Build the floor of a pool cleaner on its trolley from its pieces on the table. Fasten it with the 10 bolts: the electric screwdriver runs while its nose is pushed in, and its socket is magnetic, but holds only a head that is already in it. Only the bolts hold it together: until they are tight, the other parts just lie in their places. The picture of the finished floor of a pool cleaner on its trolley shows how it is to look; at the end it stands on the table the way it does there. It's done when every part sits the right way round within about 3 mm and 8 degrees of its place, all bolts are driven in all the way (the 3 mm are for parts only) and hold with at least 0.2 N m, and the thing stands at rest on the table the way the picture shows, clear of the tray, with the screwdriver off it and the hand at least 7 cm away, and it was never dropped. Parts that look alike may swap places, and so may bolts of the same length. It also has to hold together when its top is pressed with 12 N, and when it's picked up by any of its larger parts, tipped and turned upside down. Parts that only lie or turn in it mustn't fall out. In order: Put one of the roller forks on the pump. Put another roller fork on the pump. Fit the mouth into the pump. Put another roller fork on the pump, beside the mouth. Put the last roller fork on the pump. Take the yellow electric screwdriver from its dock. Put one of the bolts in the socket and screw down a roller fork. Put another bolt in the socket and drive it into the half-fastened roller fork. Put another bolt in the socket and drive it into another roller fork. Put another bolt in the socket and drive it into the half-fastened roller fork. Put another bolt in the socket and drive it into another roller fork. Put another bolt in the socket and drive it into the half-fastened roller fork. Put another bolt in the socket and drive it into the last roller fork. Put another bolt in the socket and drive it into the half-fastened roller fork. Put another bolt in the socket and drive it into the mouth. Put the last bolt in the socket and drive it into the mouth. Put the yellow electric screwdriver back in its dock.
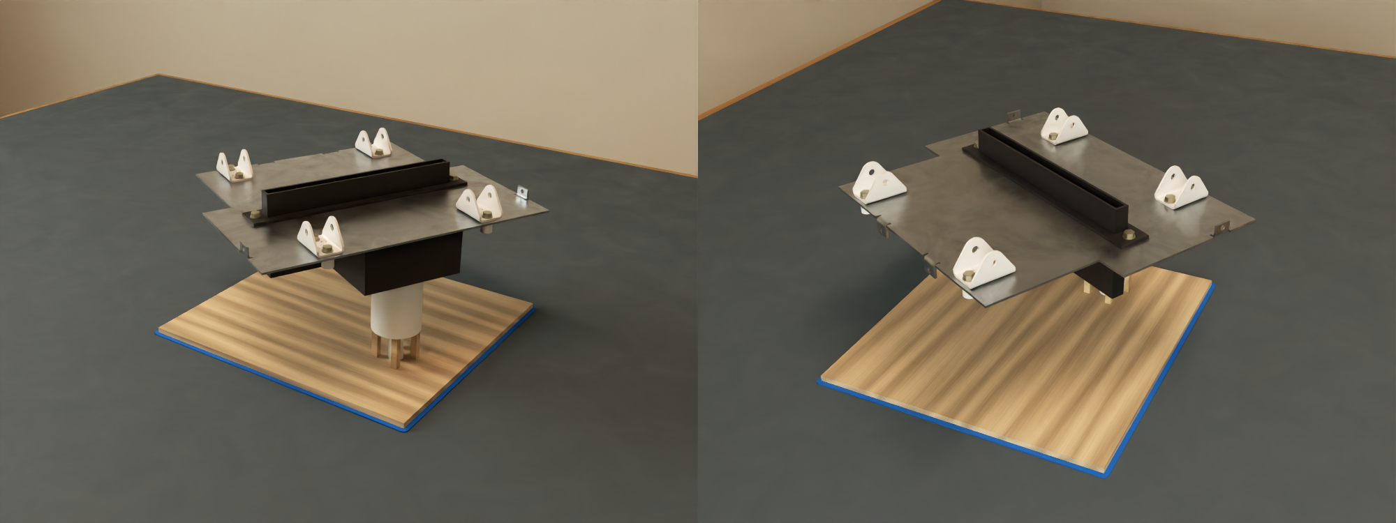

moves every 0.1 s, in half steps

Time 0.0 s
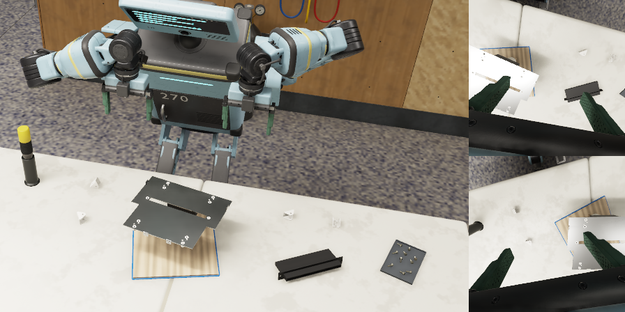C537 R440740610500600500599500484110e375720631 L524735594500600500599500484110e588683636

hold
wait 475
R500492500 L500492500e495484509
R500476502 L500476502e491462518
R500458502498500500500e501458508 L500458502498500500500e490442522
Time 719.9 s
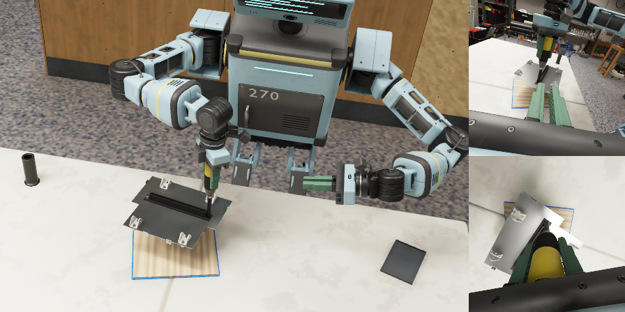C537 R501756560500600500543500410035e441710607 L561746553403517516516499599009e670742597

R500498500
R500490500
R494480503
R487464506500502500500
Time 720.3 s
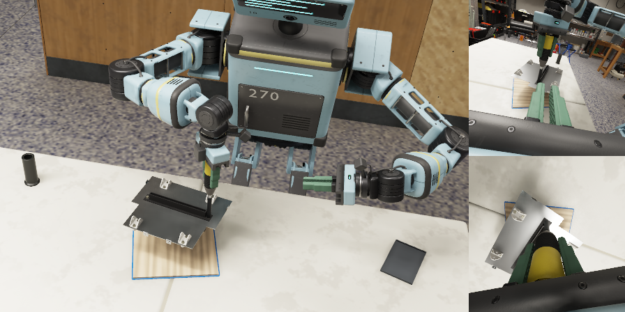C537 R500754560500600500543500410035e440709608 L561746553403517516516499599009e670743597

R470458513500504500500e479474520
R449464523500506502500
R426466531501508504500
R411470538502510502500
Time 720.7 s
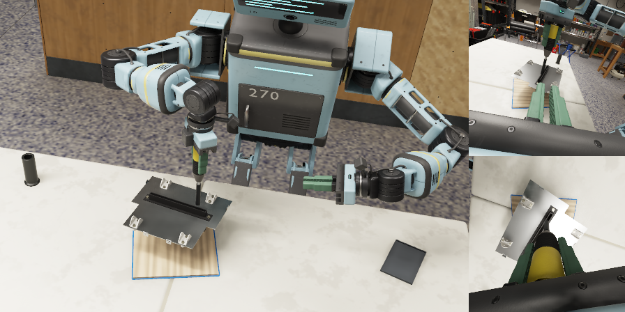C537 R490746564500600499539499408035e433705614 L561746553403517516516499599009e670742597

R408472541502512500500
R410474540500512500500
R412474540500510500500
R415474537500510500500
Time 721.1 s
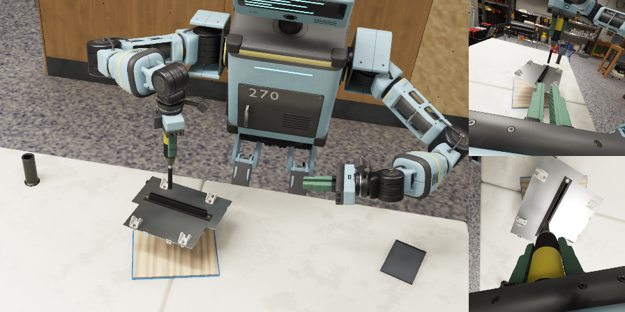C537 R470741573500600500532500405035e421705629 L561746553403517516516499599009e670742597

R415480537500512500500
R416486539500512500500e466500569
R416498541502510500500
R416508539502510500500
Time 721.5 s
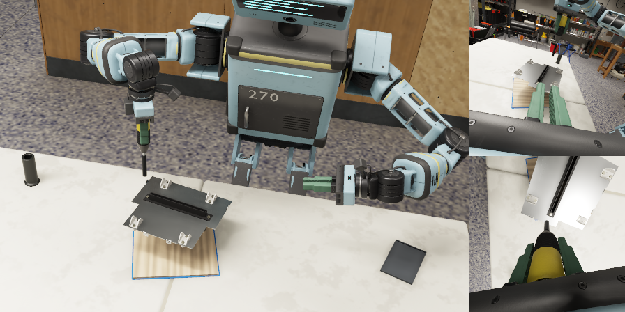C537 R454738581501600500524499403035e413706645 L561747553403517516516499599009e670743597

R413510538500510502500
R412518540500510502500
R412518540500512500500e484510572
R412518540500512500500
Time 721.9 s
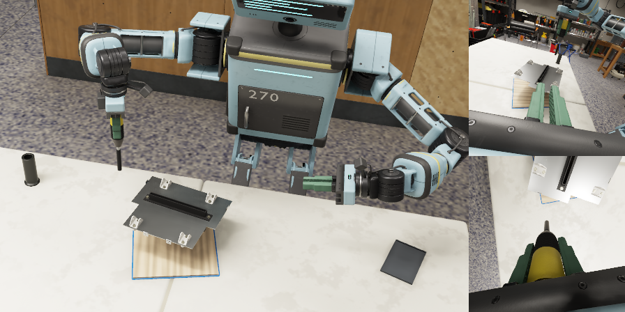C537 R433742591501600500515500401035e409709660 L561746553403517516516499599009e670743597

R413514538500510500500
R416514539500510500500
R416512539500510502500
R416514539500512502500
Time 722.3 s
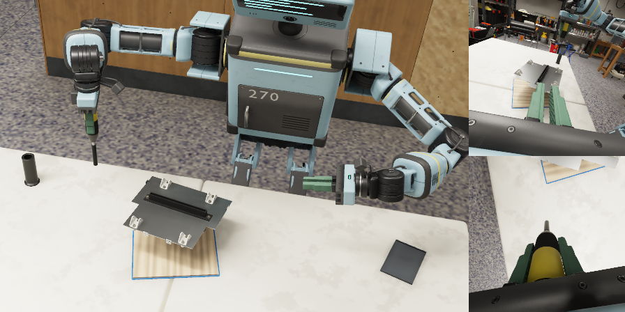C537 R414746599500600500508500400035e408711673 L561746553403517516516499599009e670743597

R416514539500512500500
R414512540500510500500
R410512540500510500500
R407514539500512500500
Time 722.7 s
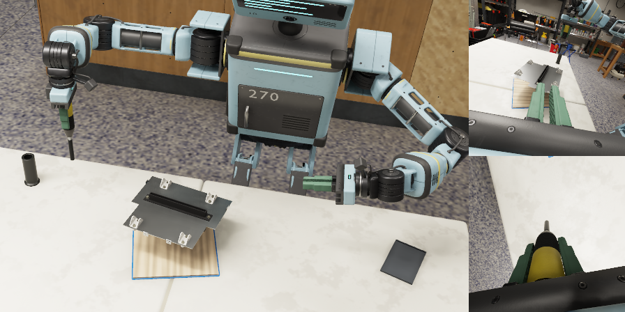C537 R395749608501600500499500400035e408713681 L561746553403517516516499599009e670743597

R409516538500512502500
R411514538500510502500
R414512540500510500500
R413512538500510500500
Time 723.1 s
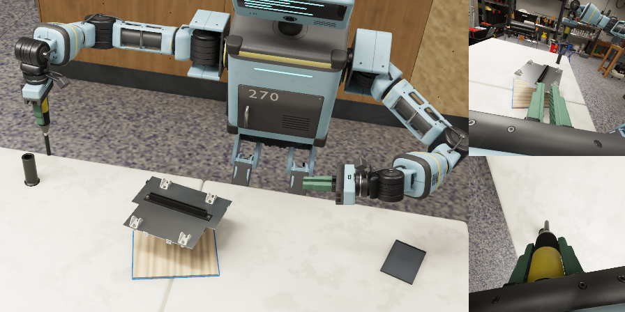C537 R375752617501600500491500400035e408713684 L561746553403517516516499599009e670743597

R419512535500510502500
R430510531500510502500
R449506521
R470502513500502502500
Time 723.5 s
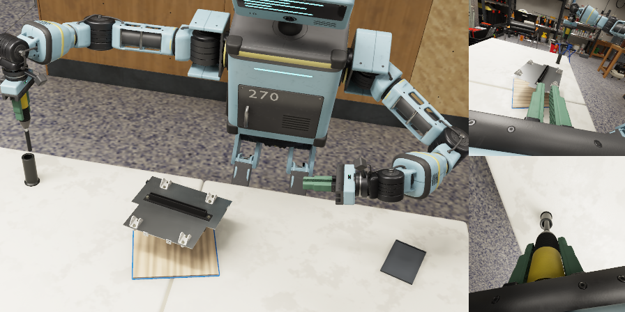C537 R360755624501600500484500401035e408713681 L561746553403517516516499599009e670743597

R487500504500502502500
hold
hold
hold
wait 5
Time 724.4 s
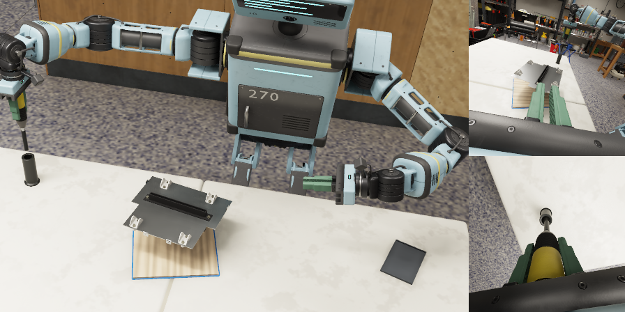C537 R358755624500600500484500401035e408713681 L561746553403517516516499599009e670743597

hold
hold
hold
R500498502
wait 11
R500500500
R500508500
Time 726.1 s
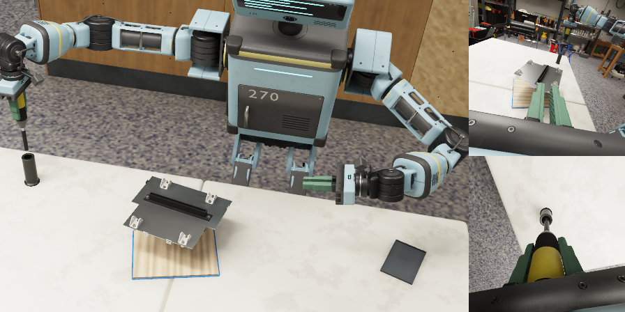C537 R358755624500600500484500401035e408713681 L561746553403517516516499599009e670743597

R500520500
R500532500
R500544500
R500558502
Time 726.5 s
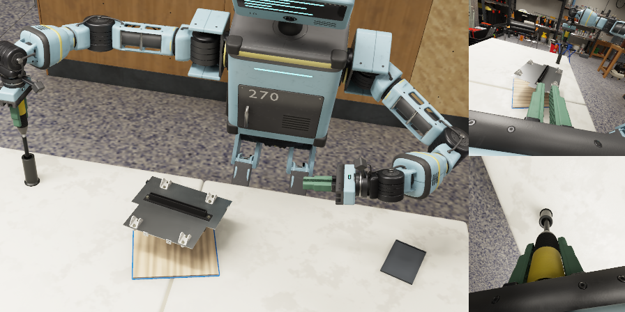C537 R358763624500600500484500401035e408714682 L561746553403517516516499599009e670743597

R500568502
R500568500
R500562500
R500556502
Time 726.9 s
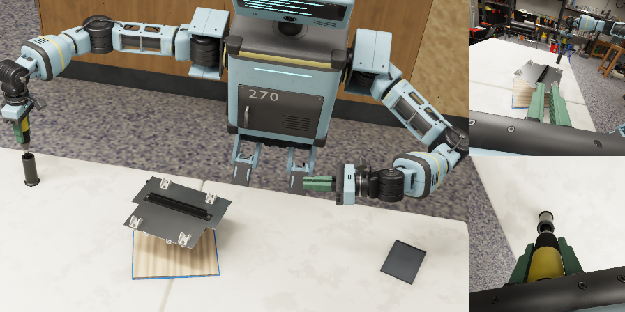C537 R357778624500600500483500401035e408715682 L561746553403517516516499599009e670743597

R500546502
R500532502
R500518500
R502510500
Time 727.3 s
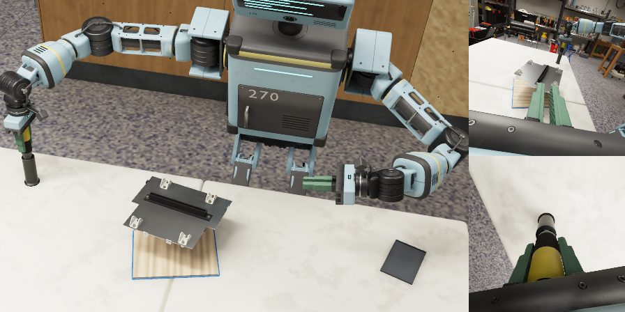C537 R357785625500600500483500401035e408716680 L561746553403517516516499599009e670743597

R500506498
hold
hold
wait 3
R500502498500500500519
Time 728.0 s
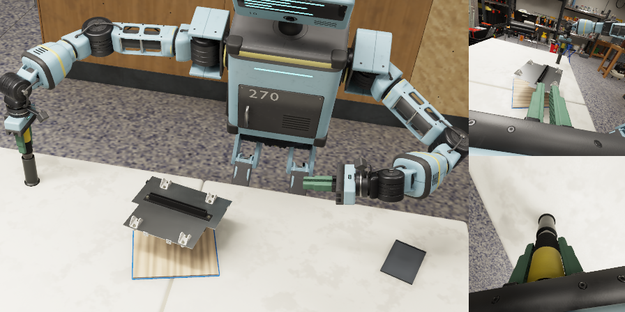C537 R358786625500600500483500401035e408716680 L561746553403517516516499599009e670743597

hold
hold
hold
hold
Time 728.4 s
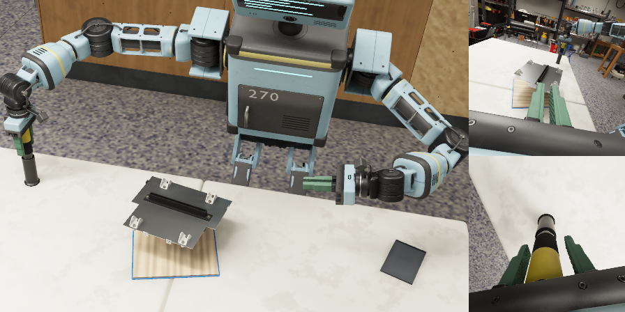C537 R358787624501600500483500401054e408716680 L561746553403517516516499599009e670743597

R500492500
R500484500
R500468500
R500454502
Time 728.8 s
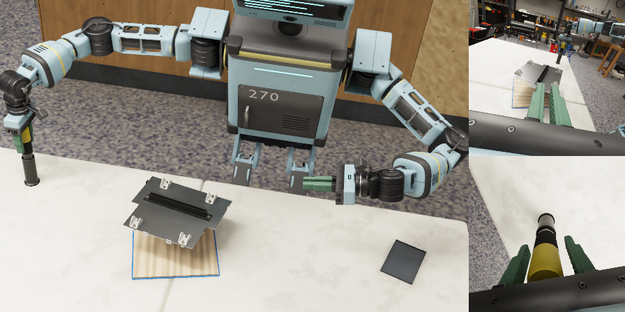C537 R358783625500600500483500401054e408716681 L561746553403517516516499599009e670743597

R500438502
R500428500
R500430500
R500444500500500500500
